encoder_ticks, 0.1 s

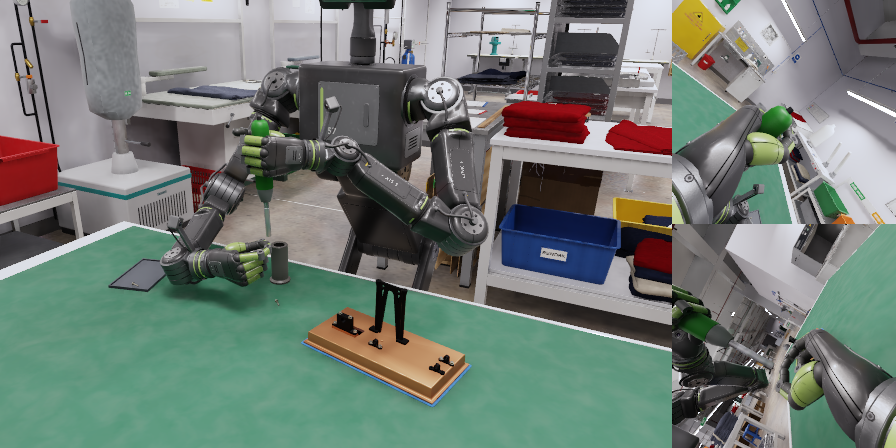R joints 35 14 -38 54 137 -81 -8, 447 7 138, -69 68 25, 71 71 6, 0, tips 17 40 106, 19 50 107, 6 45 64, -10 43 56, -21 42 51. L joints 37 23 -51 126 -8 -42 134, 465 -68 345, 25 -97 6, -96 -26 -13, 0, tips 35 -63 103, 20 -36 70, 6 -35 70, -9 -31 65, -21 -30 63. Torso joints 390. Base. Camera 1270 567 562, -83 -42 -36, -46 89 1
2451,2206,1621,2662,3605,1130,1962,0,17,40,106,19,50,107,6,45,64,-10,43,56,-21,42,51,2472,2315,1469,3480,1956,1574,3570,0,35,-63,103,20,-36,70,6,-35,70,-9,-31,65,-21,-30,63,390,0,0,2048

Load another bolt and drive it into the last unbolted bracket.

2451,2208,1622,2668,3605,1132,1966,0,18,45,104,21,47,106,6,45,64,-10,42,57,-21,41,51,2473,2316,1469,3481,1957,1572,3569,0,34,-66,101,20,-44,55,5,-47,60,-10,-43,53,-21,-39,48,390,0,0,2048
